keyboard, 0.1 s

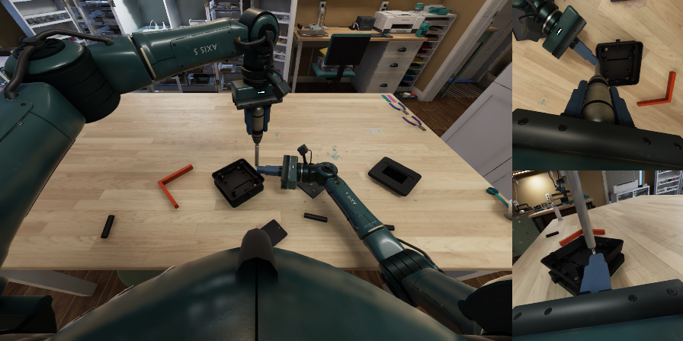R 15 452 409, -98 11 19, 19 -1 98, 0. L 3 285 410, 0 100 -1, -94 -1 -34, 33. Base. Head 0 48. Camera 1280, 0 74 67, 100 0 0

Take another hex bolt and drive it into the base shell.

L> x33
